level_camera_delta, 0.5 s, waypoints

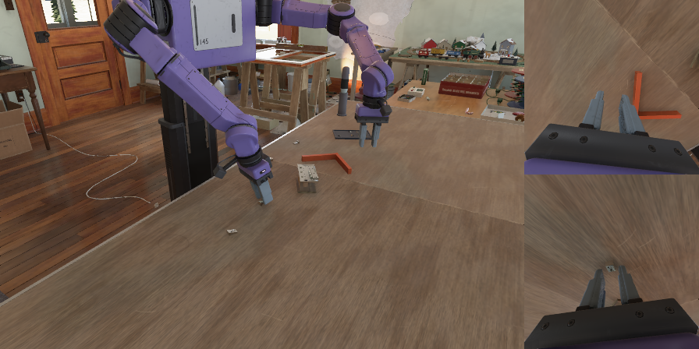R 2 498 868, 26 95 16, -53 0 85, 26. L 340 430 1092, -1 100 0, -100 -1 4, 29. Base. Camera 524, 0 45 89, 100 0 0

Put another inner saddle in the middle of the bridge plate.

R500513499500496500500 L500500500 B500500500
